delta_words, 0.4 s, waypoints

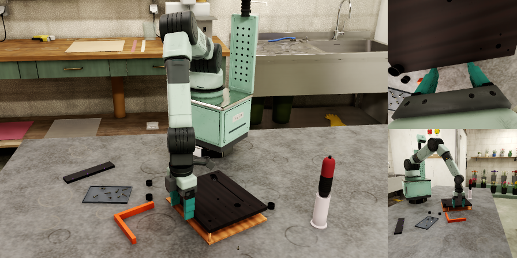R -35 660 919, 0 100 1, 52 1 -85, 70. Camera 712, 0 40 92, 100 0 0

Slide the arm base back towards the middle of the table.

R right 7 down 1 away 4 tipaway 0
